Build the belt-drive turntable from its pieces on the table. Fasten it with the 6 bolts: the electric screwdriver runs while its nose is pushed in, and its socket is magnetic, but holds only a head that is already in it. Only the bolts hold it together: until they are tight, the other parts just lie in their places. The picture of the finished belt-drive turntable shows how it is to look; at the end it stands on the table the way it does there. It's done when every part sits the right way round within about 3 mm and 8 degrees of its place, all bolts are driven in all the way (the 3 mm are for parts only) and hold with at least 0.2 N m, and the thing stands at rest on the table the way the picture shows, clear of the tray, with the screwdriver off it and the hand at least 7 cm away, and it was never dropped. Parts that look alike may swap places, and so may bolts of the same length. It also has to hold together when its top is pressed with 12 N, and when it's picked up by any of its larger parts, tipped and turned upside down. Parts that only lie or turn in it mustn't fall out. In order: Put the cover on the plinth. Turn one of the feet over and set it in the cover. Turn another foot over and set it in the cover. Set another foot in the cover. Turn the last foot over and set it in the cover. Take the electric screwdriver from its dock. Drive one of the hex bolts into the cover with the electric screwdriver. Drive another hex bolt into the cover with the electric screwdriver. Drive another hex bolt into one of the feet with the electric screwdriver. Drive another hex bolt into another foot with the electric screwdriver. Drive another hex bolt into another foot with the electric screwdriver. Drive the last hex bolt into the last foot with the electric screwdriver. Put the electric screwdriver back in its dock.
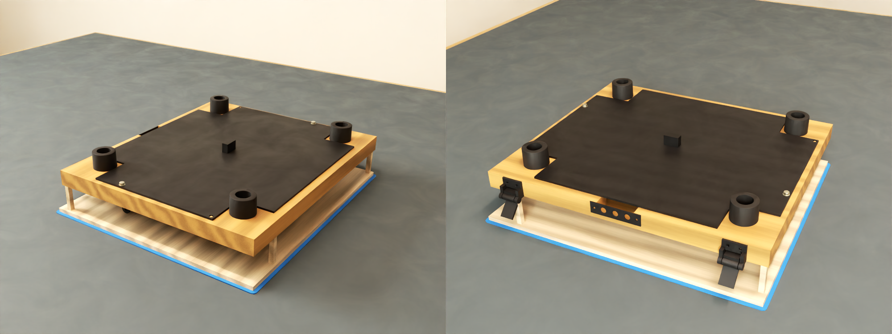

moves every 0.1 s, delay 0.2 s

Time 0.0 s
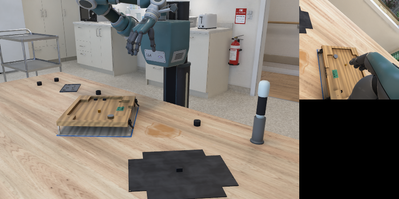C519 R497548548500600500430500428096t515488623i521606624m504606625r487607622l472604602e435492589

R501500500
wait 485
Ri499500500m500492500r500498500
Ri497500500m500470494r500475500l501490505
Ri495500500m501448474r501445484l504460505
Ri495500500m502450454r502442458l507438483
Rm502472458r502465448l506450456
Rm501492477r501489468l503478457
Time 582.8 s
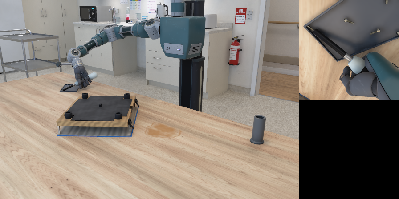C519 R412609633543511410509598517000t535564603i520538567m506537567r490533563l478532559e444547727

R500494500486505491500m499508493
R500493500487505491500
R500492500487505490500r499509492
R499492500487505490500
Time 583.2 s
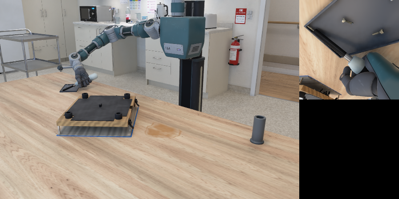C519 R411606633537490408519598497000t535564603i520538567m505537567r490533563l478532559e445548728

R499493501487505490500m500508494l500508489
R498493501487505490500e499507496
R497493502487505490500
R497493502488505491500
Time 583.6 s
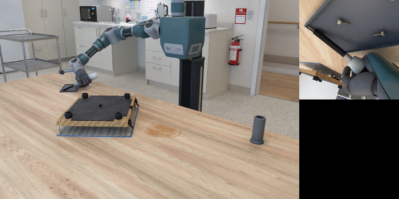C519 R409602634526464410531591473000t535564603i520538567m505537567r490533562l478532559e445551728

R498494501489505492500r500509493
R500495501493503494500
R503496502
R504495502r499509493
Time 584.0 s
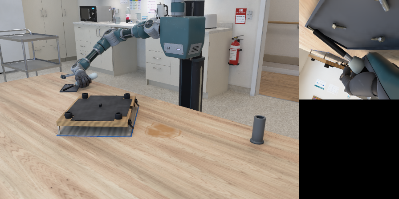C519 R407599634517449416537583457000t535564603i520538567m505537567r491533562l478532559e445554727

R504494502
R503492501
R503491500
R502492500
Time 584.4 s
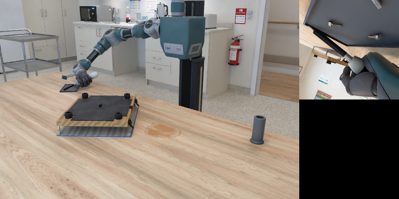C519 R408597635516448416538581457000t535564603i520538567m505537567r491533562l478532559e446552728

hold
hold
hold
Rm500508494
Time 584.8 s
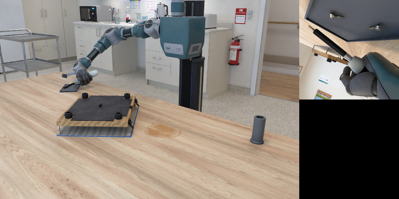C519 R408595635516448416539581457000t535564603i520538567m505537567r490533563l478532559e446551729

hold
hold
hold
Rr498509493
Ri501508491
hold
hold
Rr499509493
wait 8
Rl500508490
hold
hold
hold
Rr500509493
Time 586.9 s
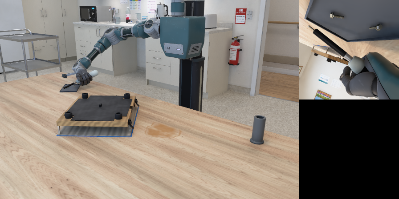C519 R408595635516448416539581457000t535564603i520538567m505537567r490533563l478532560e446551729

hold
hold
Rl500508489
Rr499509492
Ri500508490
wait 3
Ri501508490
hold
Rr498509493
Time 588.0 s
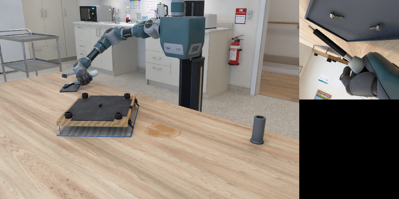C519 R408595635516448416539581457000t535564603i520538567m505537567r490533563l478532560e446551729

hold
hold
hold
hold
hold
Rr499509492
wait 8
Rm500508493
hold
Rr500509493
hold
hold
hold
hold
hold
Rr499509492
hold
hold
Rr498509493
hold
hold
hold
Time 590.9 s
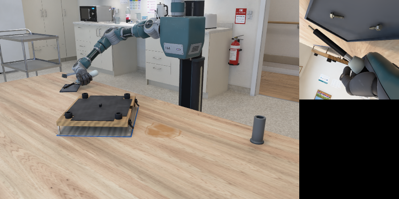C519 R408595635516448416539581457000t535564603i520538567m506537567r490533563l478532560e446551729

Rm500508494
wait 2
R502498500l500508488
R502490499r499509492
R503480499
R502477499
R501480500
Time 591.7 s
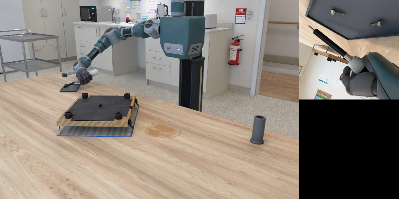C519 R409592635516448416539581457000t535564603i520538567m506537567r491533562l478532559e446549730

R501488500m499508494
hold
hold
hold
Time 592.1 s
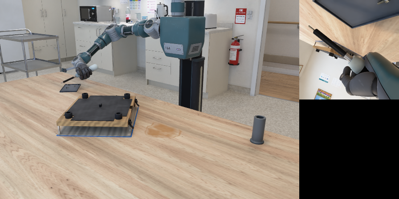C519 R409587635516448416538581457000t535564603i520538567m505537567r491533562l478532559e447546731

hold
Rr500509493l501508489
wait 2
Rr499509493 B504504500
Rm500508494l500508489 B512513500
B522524500
B531533500
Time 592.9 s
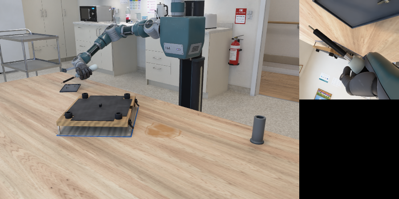C519 R409587633516448416538581456000t535564603i520538567m505537567r491533563l478532559e447546729

R501498496 B538539500
B542544500
B543546500
B543545500
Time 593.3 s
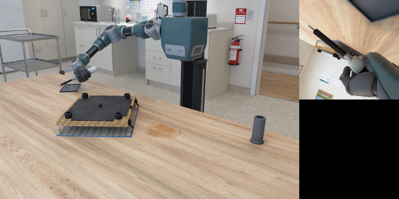C519 R409586614516448416538581457000t535564603i520538567m505537567r491533563l478532559e447546707

B540542500
Rr498509493 B535537500
B528530500
Rm500508493 B520521499
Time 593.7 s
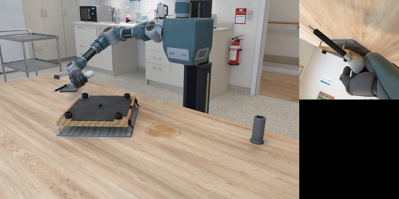C519 R410587585516448416539581457000t535564603i520538567m505537567r491533563l478532559e448546682

B511511499
hold
hold
hold
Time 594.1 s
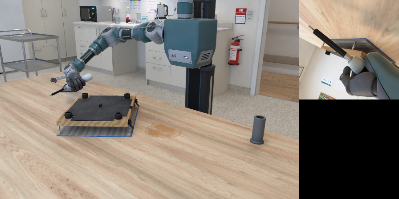C519 R410587577516448416538581456000t535564603i520538567m505537567r490533563l478532559e449546673

Rr499509493
Ri500508489
Rm500508494
hold
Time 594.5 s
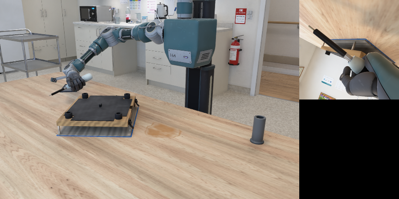C519 R410587577516448416538581456000t535564603i520538567m505537567r490533563l478532559e449546674

hold
hold
Ri501508490l500508490
hold
hold
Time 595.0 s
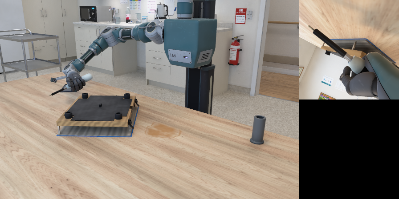C519 R410587577516448416538581456000t535564603i520538567m506537567r491533562l478532560e449546674

Rr500509492
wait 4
Rr499509493
hold
hold
R502498499
R504493492502500498500l500508489
R507486483504499495500
R511479472507499492500r498509493
R514475464508499489500
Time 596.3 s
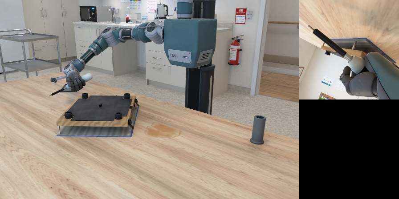C519 R411584574514449415542581458000t535564603i520538567m506537567r491533563l478532559e448545674

R515475458510499487500
R515478456511499486500
R515480454511499486500
R515482452511498485500
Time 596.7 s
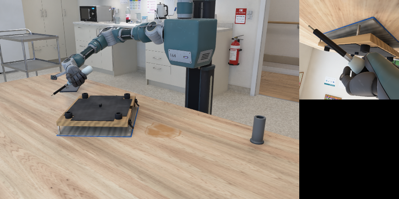C519 R415576559508456410555577467000t535564603i520538567m506537567r490533563l478532559e446547670

R516482451511498485500
R516482451511499485500
R517483451511499485500r499509492e484504464
R517484452511499485500
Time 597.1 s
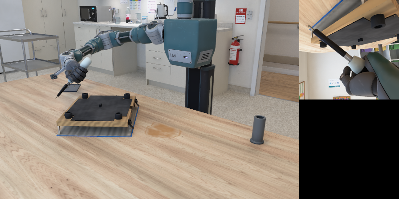C519 R421568535501470405573565481000t535564603i520538567m506537567r490533563l478532559e440552659

R517485453511499484500
R516486453512499484500
R515488452512498485500
R516490450511498485500r500509493
